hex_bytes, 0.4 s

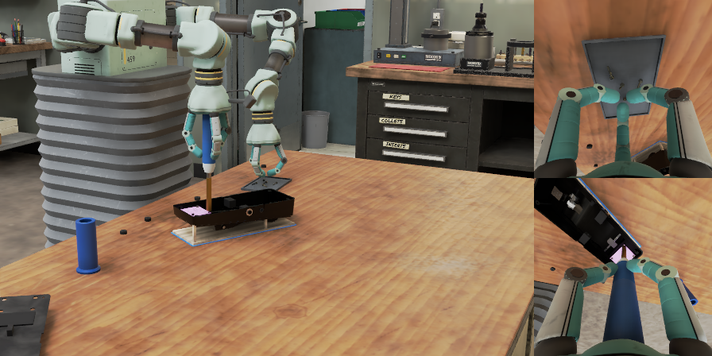R -123 376 1637, 0 100 1, -66 1 -75, 22, tips 0 -17 145, 18 4 145, -16 15 145. L -4 550 2089, 4 99 -13, 100 -3 9, 12, tips 0 14 132, 12 -7 132, -12 -7 133. Base. Camera 576, 0 26 97, 100 0 0

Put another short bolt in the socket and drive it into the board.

8198017FA800800800F33800800800800800800800800800800800800800800800EA0800800800800800800800800800800800800
